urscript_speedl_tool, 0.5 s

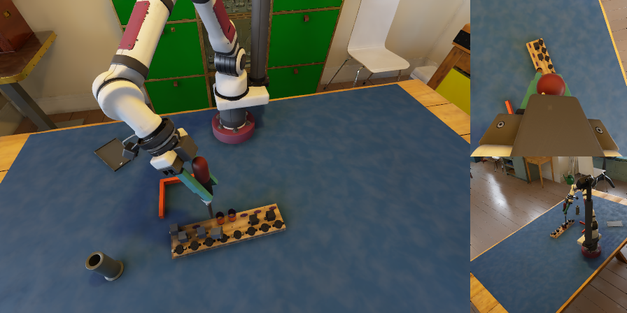R -68 402 249, 47 87 -14, -21 -4 -98, 30. Camera 614, -2 77 64, 100 3 0

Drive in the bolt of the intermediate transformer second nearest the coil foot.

speedl(in_tool([-0.098, 0.092, 0.022, -0.05, -0.02, 0.25]), a=5)
rq_move(255)
